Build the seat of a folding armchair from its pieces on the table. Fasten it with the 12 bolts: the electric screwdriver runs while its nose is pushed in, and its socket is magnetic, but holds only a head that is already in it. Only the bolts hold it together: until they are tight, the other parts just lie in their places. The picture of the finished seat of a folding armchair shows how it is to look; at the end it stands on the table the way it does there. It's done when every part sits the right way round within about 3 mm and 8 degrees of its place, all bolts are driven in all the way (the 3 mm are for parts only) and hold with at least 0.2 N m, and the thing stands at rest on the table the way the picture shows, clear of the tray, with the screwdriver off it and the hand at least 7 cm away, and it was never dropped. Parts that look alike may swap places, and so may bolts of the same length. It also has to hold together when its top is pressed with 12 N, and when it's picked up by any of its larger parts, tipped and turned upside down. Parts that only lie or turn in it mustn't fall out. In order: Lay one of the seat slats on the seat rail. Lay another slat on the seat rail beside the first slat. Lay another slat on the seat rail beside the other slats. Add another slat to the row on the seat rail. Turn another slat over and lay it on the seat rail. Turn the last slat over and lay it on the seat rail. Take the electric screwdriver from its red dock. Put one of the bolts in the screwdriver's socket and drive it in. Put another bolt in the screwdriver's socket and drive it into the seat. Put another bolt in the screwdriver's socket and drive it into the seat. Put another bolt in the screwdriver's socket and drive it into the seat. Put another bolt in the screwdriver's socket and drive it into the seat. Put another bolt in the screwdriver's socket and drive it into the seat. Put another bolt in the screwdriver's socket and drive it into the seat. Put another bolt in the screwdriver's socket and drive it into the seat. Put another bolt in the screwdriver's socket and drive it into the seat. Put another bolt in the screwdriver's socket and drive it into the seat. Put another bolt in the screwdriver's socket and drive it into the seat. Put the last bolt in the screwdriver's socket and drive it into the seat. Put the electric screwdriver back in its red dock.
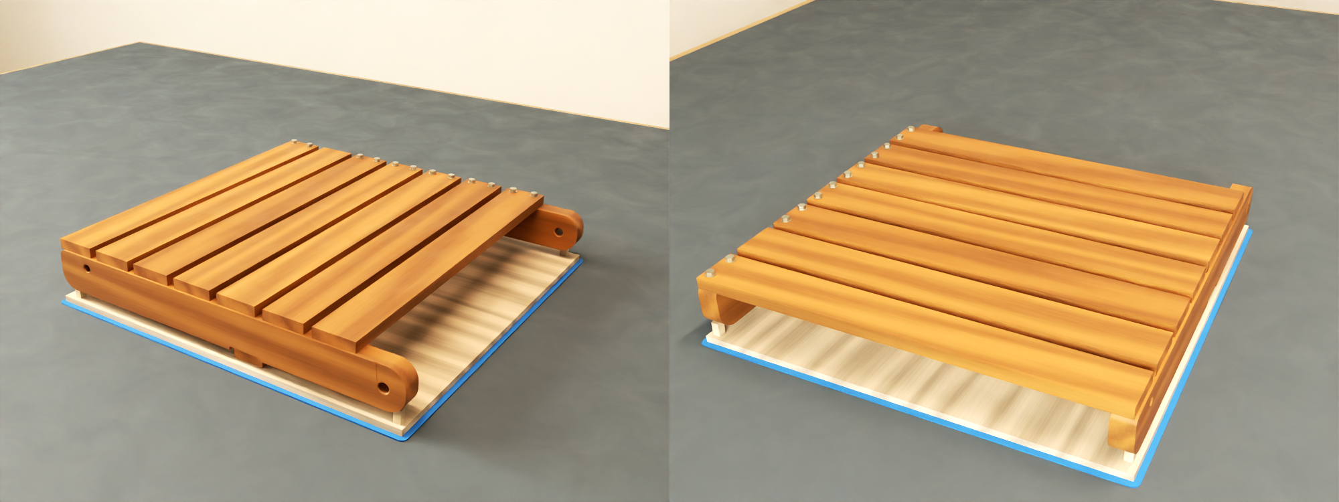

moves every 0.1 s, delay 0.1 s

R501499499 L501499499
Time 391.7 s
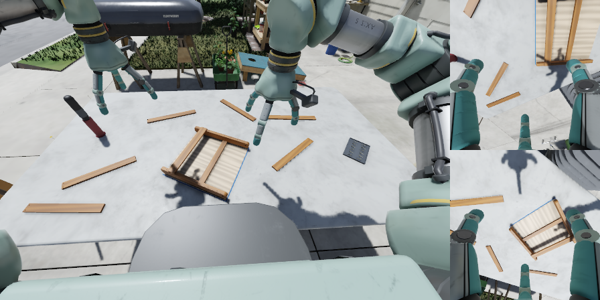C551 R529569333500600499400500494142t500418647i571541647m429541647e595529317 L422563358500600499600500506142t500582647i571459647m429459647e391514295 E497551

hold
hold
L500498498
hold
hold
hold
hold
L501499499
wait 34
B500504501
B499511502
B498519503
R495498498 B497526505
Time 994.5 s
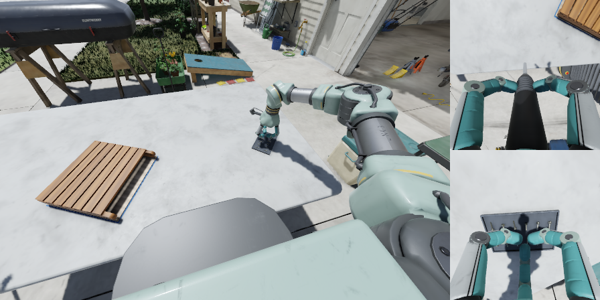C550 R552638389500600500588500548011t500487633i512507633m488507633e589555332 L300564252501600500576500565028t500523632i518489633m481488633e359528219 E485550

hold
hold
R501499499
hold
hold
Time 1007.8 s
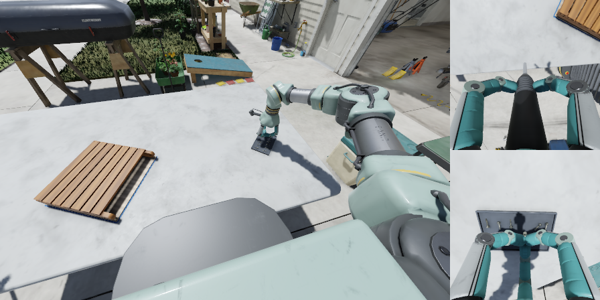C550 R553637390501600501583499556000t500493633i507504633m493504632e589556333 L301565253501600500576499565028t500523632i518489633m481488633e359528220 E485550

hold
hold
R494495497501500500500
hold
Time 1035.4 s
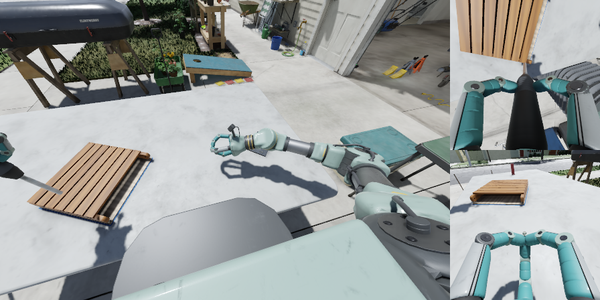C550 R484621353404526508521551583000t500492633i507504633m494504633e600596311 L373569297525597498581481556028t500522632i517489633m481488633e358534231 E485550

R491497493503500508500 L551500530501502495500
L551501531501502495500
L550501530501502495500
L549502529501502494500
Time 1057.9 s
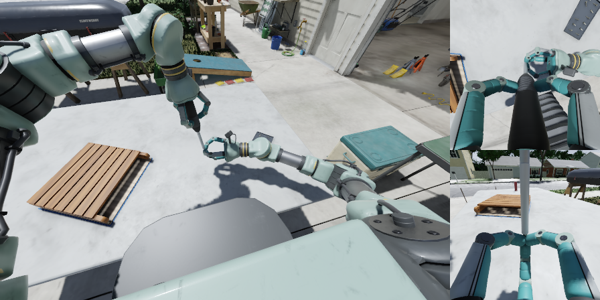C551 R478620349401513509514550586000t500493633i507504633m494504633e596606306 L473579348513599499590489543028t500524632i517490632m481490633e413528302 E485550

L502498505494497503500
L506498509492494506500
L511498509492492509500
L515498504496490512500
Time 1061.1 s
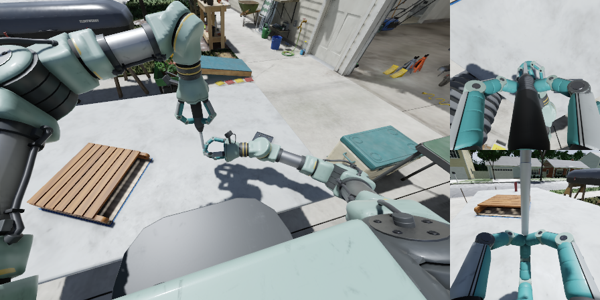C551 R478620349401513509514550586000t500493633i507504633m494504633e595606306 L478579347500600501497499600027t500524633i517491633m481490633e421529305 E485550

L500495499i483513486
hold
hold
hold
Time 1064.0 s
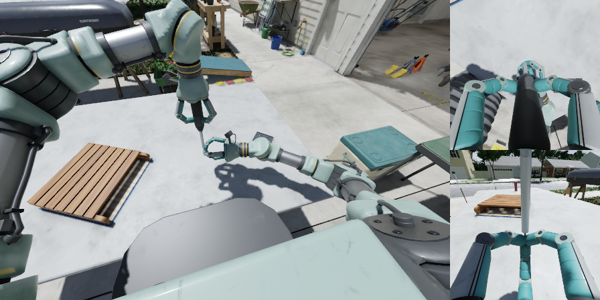C551 R478620349401513509514550586000t500492633i507504633m494504633e595606306 L478578348500600501498499600027t500524633i517491632m481490633e422528305 E485550

Rt500497500i503502500m497502500
Rt500495499i504503499m496502499
hold
Ri501501500
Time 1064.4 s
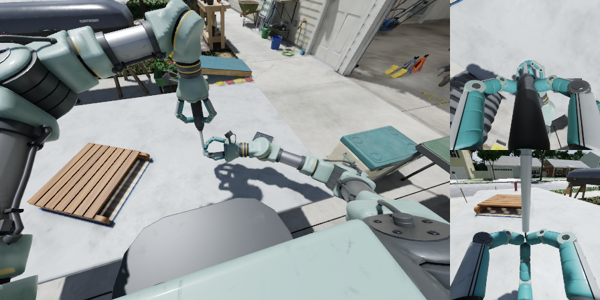C551 R478620349401513509514550586006t500489633i510505633m491506633e595606306 L478578348500600501498499600027t500524632i517491632m481490633e422528305 E485550

hold
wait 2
Rt500501500 L499496498
L499495498
L499492498
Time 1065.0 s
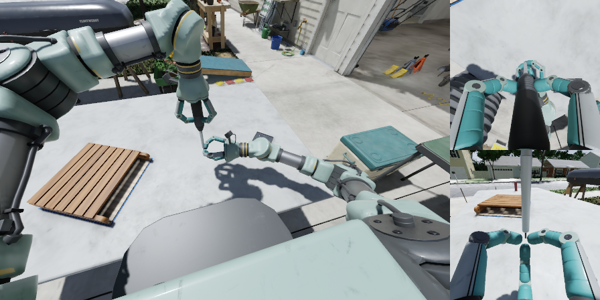C551 R478620349401513509514550586010t500486632i511506633m489507632e595606306 L478578348500600501498499600027t500524632i517491632m481490633e422528305 E485550

R500499499 L499490497
R505498498 L499486497
R512497498499500499500 L496484498500501500500
R522497505497500493500 L482488497503506500500
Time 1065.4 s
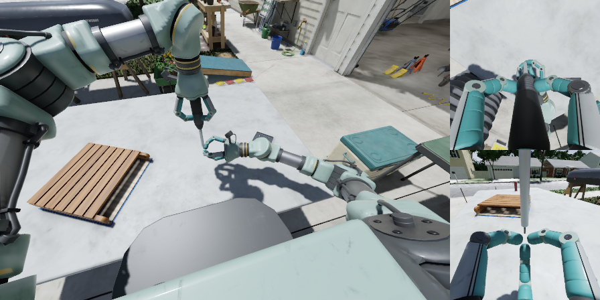C551 R479620349401513509514550586010t500487632i511506633m489507632e596606306 L478575347500600501498499600027t500524632i517491632m481490633e422526305 E485550

R530500514494501485500 L466496495506514500500e465504489
R535502522491502479500 L452504491509519500500
R536503525490503476500e515442526 L446509489510522500500
R537503526490503475500 L443510487510522501500
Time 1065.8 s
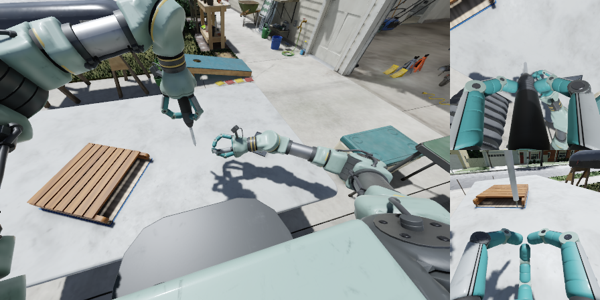C551 R489621353405529508523553582010t500487632i511506633m489507632e603593310 L467573346501600507513493599027t500524632i517491632m481490633e410526301 E485550

R539502526490504475500 L443510486510522502500
R541502525491505475500 L442509487510522504500
R542503524491506475500 L441510488510522504500
R540504524492506475500 L440510490510522505500
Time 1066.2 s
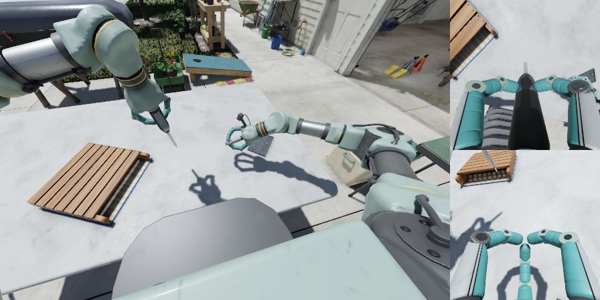C551 R505623364419559507544552573010t500487632i511506633m489507632e607574317 L446578342502598521541480589027t500524632i517491632m481490633e389530288 E485550

R539504524492506474500 L441510491510521505500
R538504525493506474500 L442510491511521506500
R539503525493507474500 L442509490511521507500i483512487
R539503524494508475500 L443509489511521508500
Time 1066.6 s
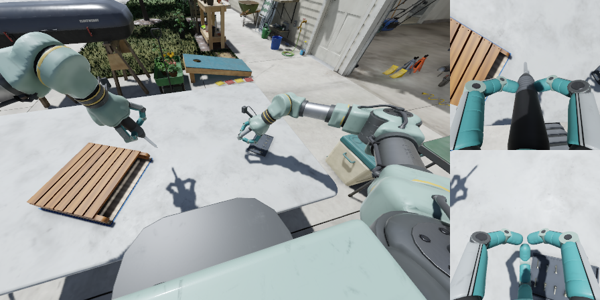C551 R521626374444582505565541564010t500487632i511506633m489507632e604564322 L424583339504594533566473570027t500524632i517491632m481490633e372535270 E485550

R538503524494508475500 L446511488511520508500
R537504524495508475500 L450513488510519508500
R536505523496508474500 L455513489509517508500
R532508520497507477500 L469513493506511506500
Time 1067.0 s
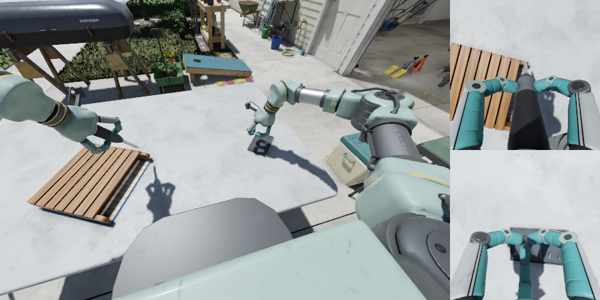C551 R537628384473596502582521553010t500487632i511506633m489507632e596556328 L403588335505589545584472546027t500524632i517491632m481490633e361542251 E485550

R526511516498506481500 L483513496
R517517510499504488500 L494511499501501500500i484513487
R510520504 L499507499m518513486
R504518500 L501503499
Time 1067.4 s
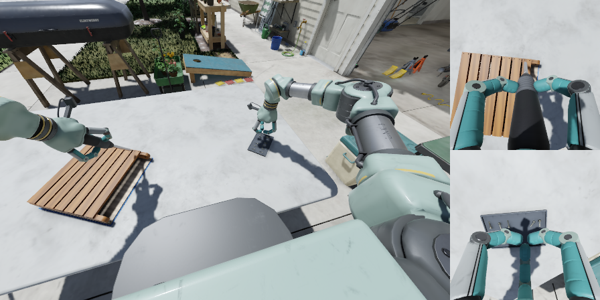C551 R548632390498600500589501545010t500487632i511506633m489507632e587554333 L394594334505587550590474536027t500524632i517491632m481490633e359546243 E485550

R501511499
R499505499
hold
hold
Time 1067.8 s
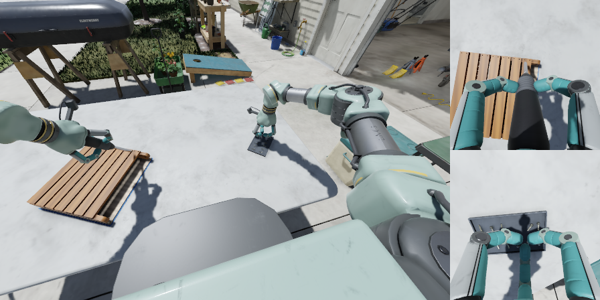C551 R549638391500600500589500545010t500487632i511506633m489507632e585557333 L393595334505587550590474536027t500524632i517491632m481490633e358547242 E485550

hold
hold
hold
R501498499
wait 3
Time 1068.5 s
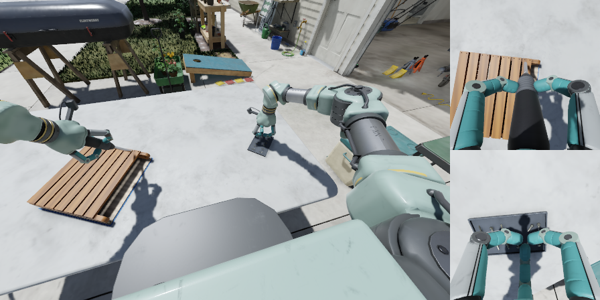C551 R549638391500600500589500545010t500487632i511506633m489507632e585557333 L393595334505587550590474536027t500524632i517491632m481490633e358547242 E485550

hold
hold
hold
hold
hold
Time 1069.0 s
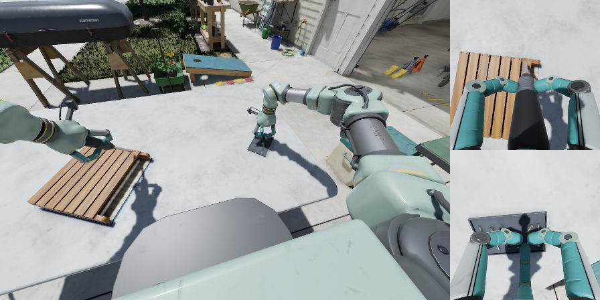C551 R549638391500600500589500545010t500487632i511506633m489507632e585557333 L393595334505587550590474536027t500524632i517491632m481490633e358547242 E485550

hold
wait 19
Lt500484489
hold
hold
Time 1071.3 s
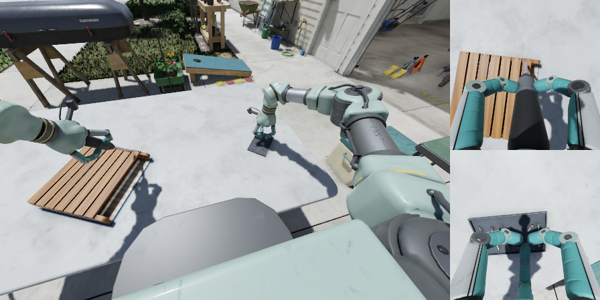C551 R549638391500600500589500545010t500487632i511506633m489507632e585557333 L393595334505587550590474536027t500524632i517491632m481490633e358547242 E485550

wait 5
Li485513488
hold
hold
hold
hold
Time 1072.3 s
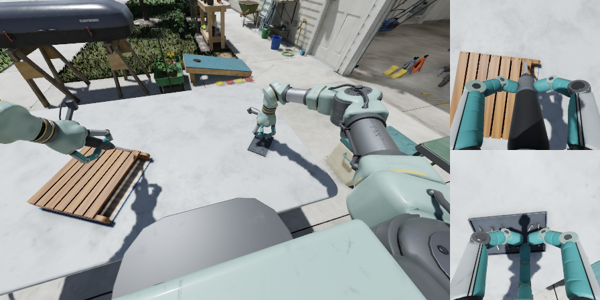C551 R549638391500600500589500545010t500487632i511506633m489507632e585557333 L393595334505587550590474536027t500524632i517491633m481490633e358547242 E485550

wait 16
Lm517512487
hold
hold
hold
hold
hold
hold
hold
hold
hold
hold
hold
hold
hold
hold
hold
Lm517513487
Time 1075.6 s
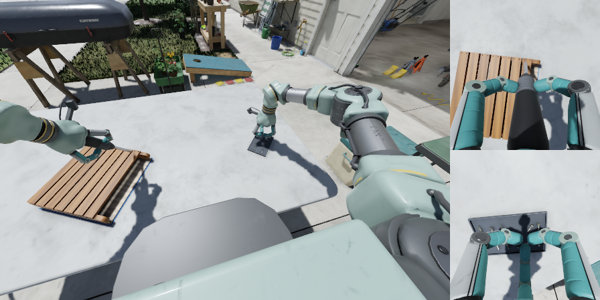C551 R549638391500600500589500545010t500487632i511506633m489507632e585557333 L393595334505587550590474536027t500524632i517491633m481490633e358547242 E485550

hold
hold
hold
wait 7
R501500499500503500500
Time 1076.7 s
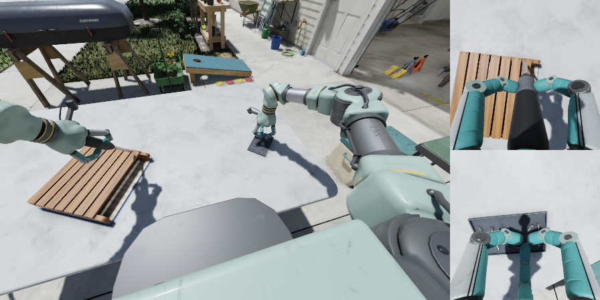C551 R549638391500600500589500545010t500487632i511506633m489507632e585557333 L393595334505587550590474536027t500524632i517491633m481490633e358547242 E485550

R501503500500509500500 L500498500
R501506501500516500500 L500499501
R502507501500519500500 L500500502
R502507500500520500500 L500500502
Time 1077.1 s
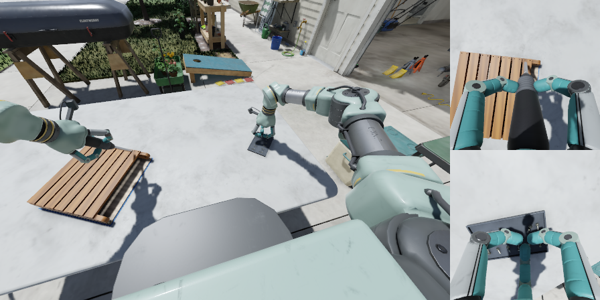C551 R549639391500600500593500536010t500487632i511506633m489507632e584558334 L393595334505587550590474536027t500524632i517491633m481490633e358547243 E485550

R503506500501520500500 L501500503500500501500
R502505501501519500500 L501501503
R502506501500518500500 L501501504
R501507500500514500500 L500500503
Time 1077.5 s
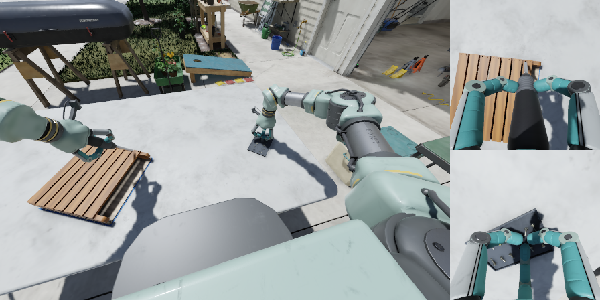C551 R550643392500600501600500507010t500487632i511506633m489507632e584560333 L393597336505587549590475536027t500524632i517491633m481490633e359547244 E485550

R501506499500508500500 L501499503
R501504499
R500503499500501500500
R500502498t500505500i495497499m504498500
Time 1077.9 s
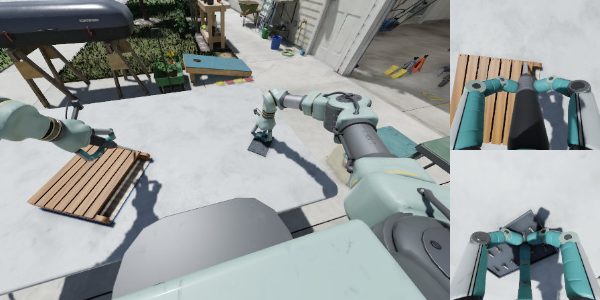C551 R550645392500600500600500497010t500487632i511506633m489507632e583562333 L393597337505587549590475536027t500524632i517491633m481490633e359547245 E485550

R500502498i495497500
Rt500505500m504497500
Rt500504500i496498500m504497500
Rt500499500i501500500m504497500
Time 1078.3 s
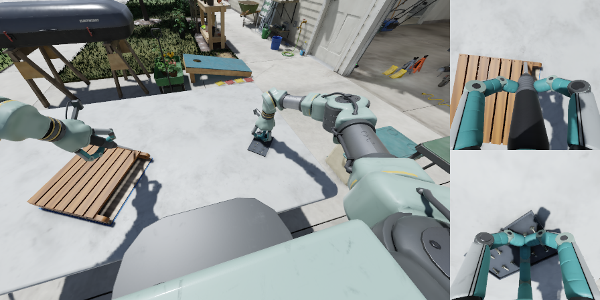C550 R550646392500600501600500496001t500492633i507504633m492505633e583563334 L393597337505587550590474536027t500524632i517491633m481490633e359547246 E485550

Rt500501499i498498498m502499498
Rt500503497i495497496m504498496
R501498499
R501495499
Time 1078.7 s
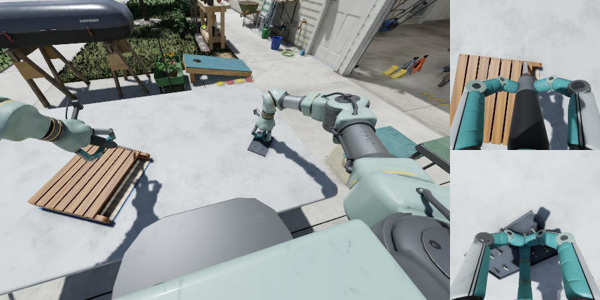C550 R550646392500600500600500496000t500492632i507504632m493504632e583563334 L393597337505587550590475536027t500524632i517491633m481490633e359547246 E485550

R502493499
R502490498
R501488498
R500486499
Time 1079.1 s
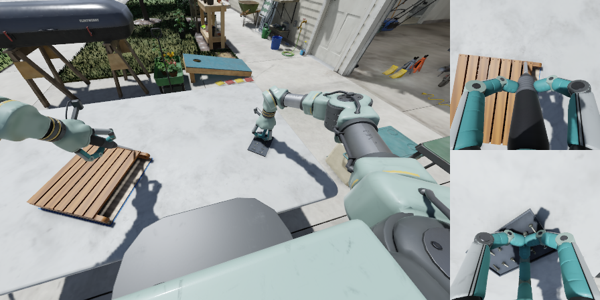C551 R550644392500600500600500496000t500492632i507504632m493504632e583562333 L393597337505587550590475536027t500524632i517491633m481490633e359547245 E485550

R500485499
R501486499
hold
L501498499
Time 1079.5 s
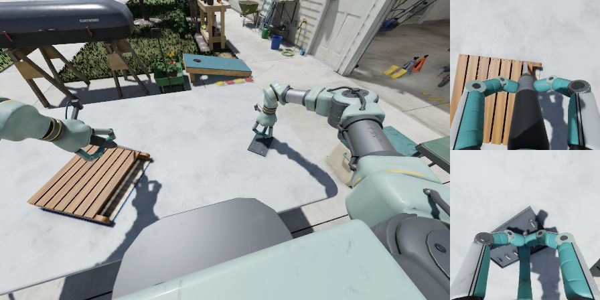C551 R550639392500600500600500496000t500492632i507504632m493504632e584559333 L393597337505587550590475536027t500524632i517491633m481490633e359547245 E485550

hold
hold
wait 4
Lt500484488
hold
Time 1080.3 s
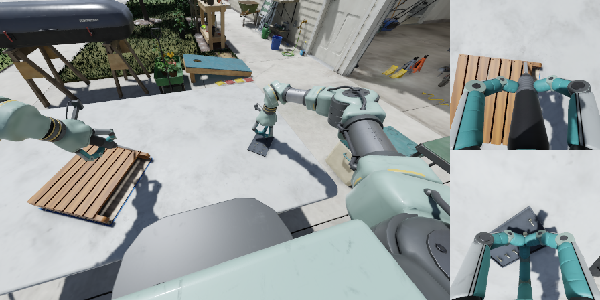C551 R550639392500600500600500496000t500492632i507504632m493504632e584558333 L393597337505587550590475536027t500524632i517491633m481490633e359547246 E485550

hold
Lt500484489
hold
hold
hold
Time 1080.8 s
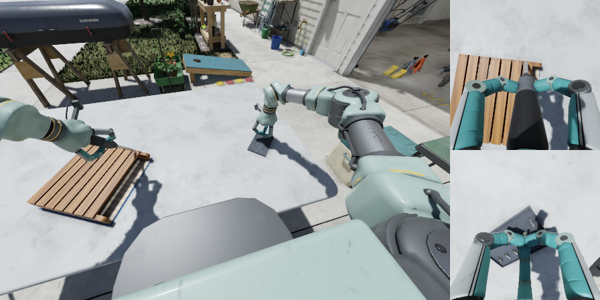C551 R550639392500600500600500496000t500492632i507504632m493504632e584558333 L393597337505587550590475536027t500524632i517491633m481490633e359547246 E485550

Rt500503499 Li485512489
Ri495497496
hold
Ri495496496
hold
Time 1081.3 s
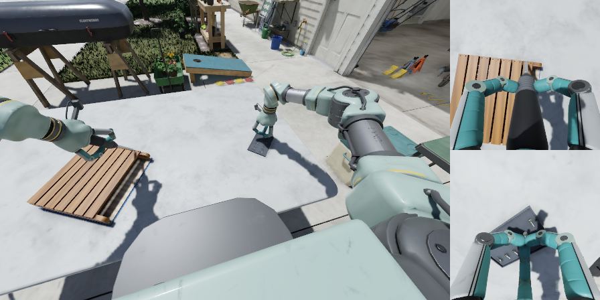C551 R550639392500600500600500496000t500492632i507504632m493504632e584558333 L393597337505587550590475536027t500524632i517491633m481490633e359547246 E485550

Li486512489
hold
hold
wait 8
Lt500485490
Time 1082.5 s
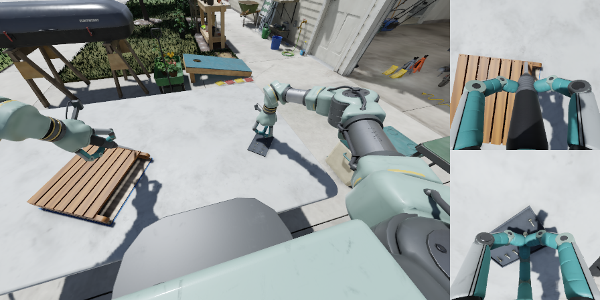C551 R550639392500600500600500496000t500492632i507504632m493504632e584558333 L393597337505587550590475536027t500524632i517491633m481490633e359547246 E485550

hold
hold
hold
hold
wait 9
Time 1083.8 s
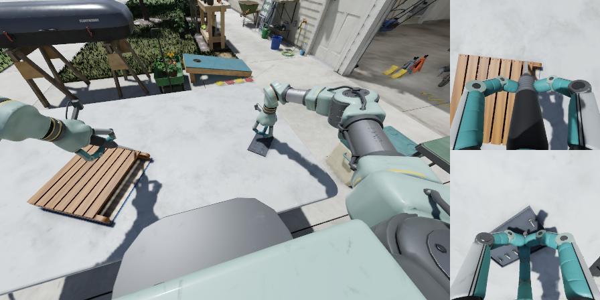C551 R550639392500600500600500496000t500492632i507504632m493504632e584558333 L393597337505587550590475536027t500524632i517491633m481490633e359547246 E485550

hold
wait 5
Ri494495495
L501498499500499501500
hold
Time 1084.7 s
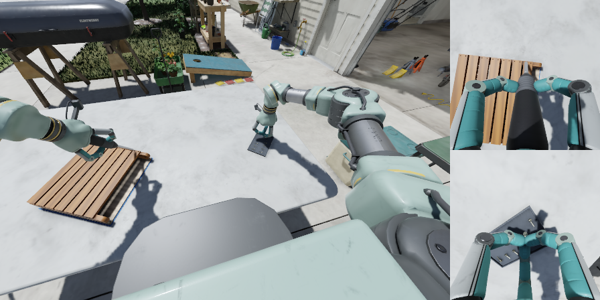C551 R550639392500600500600500496000t500492632i507504632m493504632e584558333 L393597337505587550590475536027t500524632i517491633m481490633e359547246 E485550

L502499498
L501499497
L501500497
L500499497
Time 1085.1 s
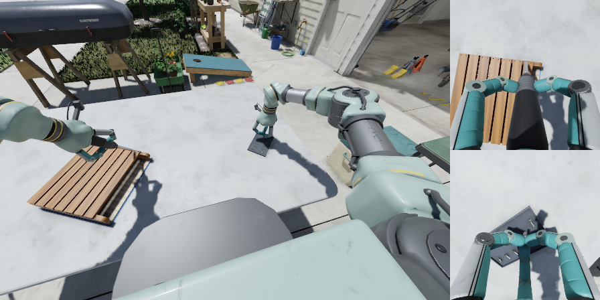C551 R550639392500600500600500496000t500492632i507504632m493504632e584558333 L393598337504587550590475537027t500524632i517491633m481490633e359547246 E485550

L501499497
L501499498
L501498500499500501500
L501496503497500501500
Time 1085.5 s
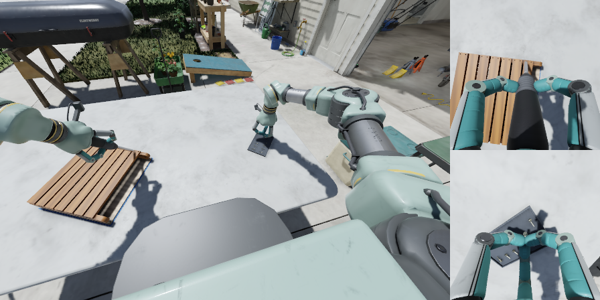C551 R550639392500600500600500496000t500492632i507504632m493504632e584558333 L393598337504587550590475537027t500524632i517491633m481490633e359548245 E485550

L501493509493500501500
L502490514488500501500i485511489
L503489518485500501500
L503489521484500502500
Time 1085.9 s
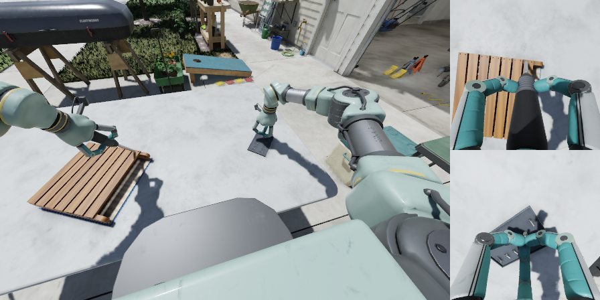C551 R550639392500600500600500496000t500492632i507504632m493504632e584559334 L394596341503592540590481539027t500524632i517491633m481490633e362545252 E485550

L503490523483500502500
L503492524483500502500
L503494525483500502500
L503496523484500502500
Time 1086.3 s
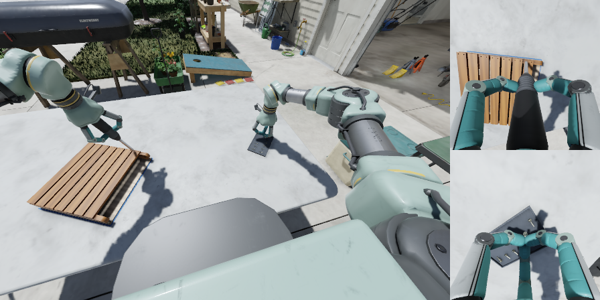C551 R550639392500600500600500496000t500492632i507504632m493504632e584558333 L394594349501598518590491542027t500524632i517491633m481490633e371538269 E485550

L503496520486500501500
R500498498 L502495515489500501500
Lt500484489
Rt500502499 L501497501
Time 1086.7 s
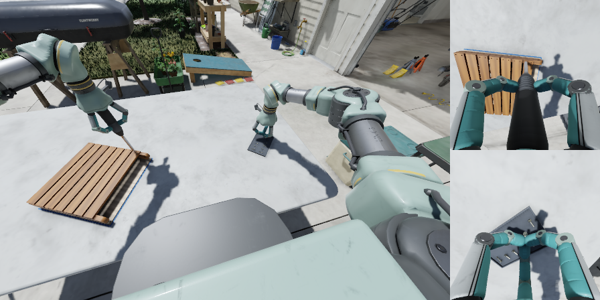C551 R550639392500600500600500496000t500492632i507504632m493504632e584558333 L395593356500600501591500542027t500524632i517491633m481490633e385534285 E485550

Lt500485490
L500498498
hold
hold
